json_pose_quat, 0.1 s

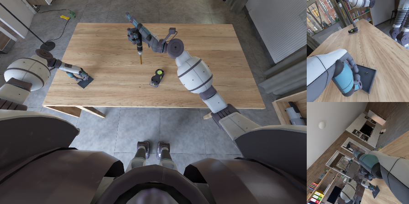R 558 168 1154, -42 90 6, 91 42 -1, 0, tips 84 117 98, 32 53 87, 7 50 81. L 555 607 779, -12 -8 -99, -25 97 -4, 0, tips 24 -44 133, 27 -73 135, 9 -55 93. Base. Camera 109 3 1504, 36 2 -93, 6 -100 0
{"right": {"position": [0.558, 0.168, 1.154], "rotation": [0.616, -0.370, -0.577, -0.388], "gripper": 0.000, "thumb": [0.084, 0.117, 0.098], "index": [0.032, 0.053, 0.087], "middle": [0.007, 0.050, 0.081]}, "left": {"position": [0.555, 0.607, 0.779], "rotation": [0.062, 0.126, -0.990, 0.031], "gripper": 0.000, "thumb": [0.024, -0.044, 0.133], "index": [0.027, -0.073, 0.135], "middle": [0.009, -0.055, 0.093]}, "base": [0.000, 0.000, 0.000]}

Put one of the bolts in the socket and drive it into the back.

{"right": {"rotation": [0.613, -0.371, -0.580, -0.388], "thumb": [0.084, 0.118, 0.099], "index": [0.032, 0.053, 0.083], "middle": [0.007, 0.051, 0.077]}, "left": {"position": [0.554, 0.607, 0.779], "rotation": [0.062, 0.124, -0.990, 0.030]}}
